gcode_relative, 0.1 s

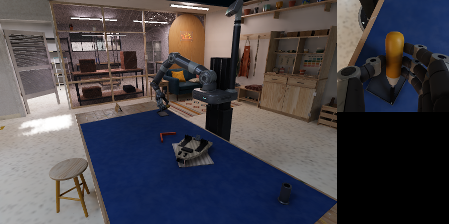R 224 -460 88, -15 53 -84, 95 32 3, 28, tips 0 -24 174, 30 27 179, 0 27 178, -30 28 178. Base. Camera 1134 1188 690, -47 -82 -33, -86 50 -2

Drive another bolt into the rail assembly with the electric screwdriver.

G91 G1 X-1.7 Y0.0 Z0.7 A0.2 B0.0 C0.9 S13.6
